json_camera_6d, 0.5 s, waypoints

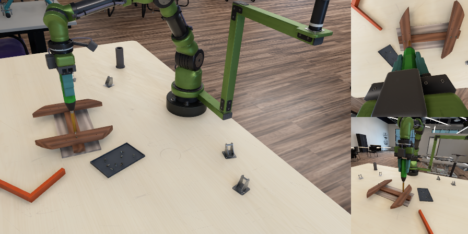R -332 -86 979, -4 85 52, -47 -48 74, 33. Camera 674, 3 -84 -54
{"arm": {"position": [-0.332, -0.086, 0.979], "rotation": [-0.880, 0.218, -0.421, -0.473, -0.477, 0.741], "gripper": 0.033}}

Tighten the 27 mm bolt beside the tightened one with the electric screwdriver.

{"arm": {"position": [-0.332, -0.083, 0.981], "rotation": [-0.880, 0.218, -0.422, -0.473, -0.478, 0.740], "gripper": 0.001}}
